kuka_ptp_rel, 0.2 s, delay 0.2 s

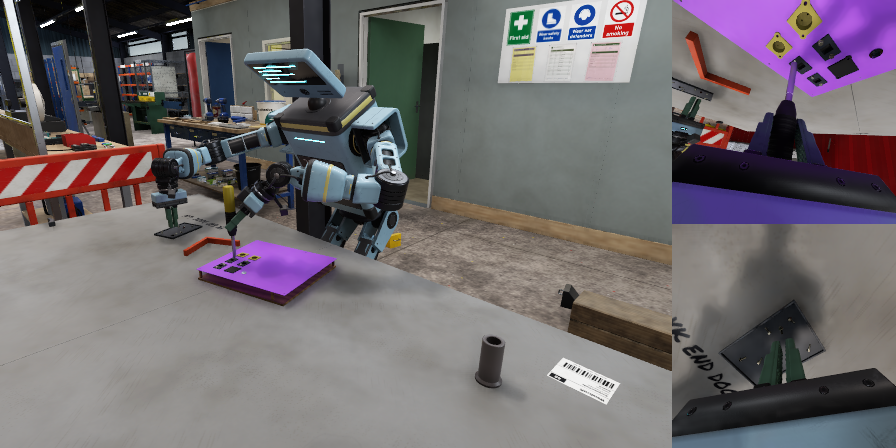R joints 101 34 -74 72 -106 91 -52, 617 -262 41, 0 0 -100, 100 -4 0, 7. L joints 94 48 -64 104 68 -55 9, 616 163 142, 52 -49 -70, 68 73 0, 30. Torso joints 369. Base. Camera 1184 1174 523, -66 -68 -32, -71 70 0

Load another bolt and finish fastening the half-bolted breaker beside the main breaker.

R: PTP_REL {A1 -0.15, A2 -0.06, A3 -0.06, A4 -0.13, A5 -0.04, A6 -0.13, A7 -0.05}
R: GRIP(8.4)
L: PTP_REL {A1 -4.21, A2 -1.50, A3 5.57, A4 -0.08, A5 -1.52, A6 -2.92, A7 -1.63}
L: GRIP(0.3)
SET_torso({t1 1.2})
